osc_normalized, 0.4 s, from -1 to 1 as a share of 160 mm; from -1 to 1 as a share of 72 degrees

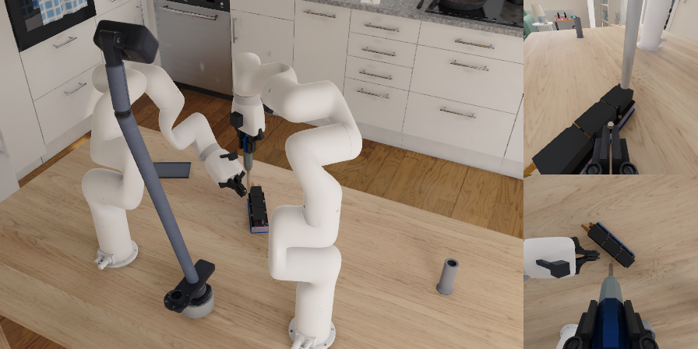R 387 38 311, -1 1 -100, -29 -96 0, 29. L 423 90 88, -30 -84 -44, -94 34 0, 2. Camera -847 -647 1240, 71 37 -60, 46 -89 0

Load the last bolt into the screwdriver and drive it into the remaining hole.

[0.124, 0.267, 0.022, 0.001, 0.000, -0.089, 1.00, -0.013, 0.152, -0.001, 0.000, 0.000, 0.000, 1.00]
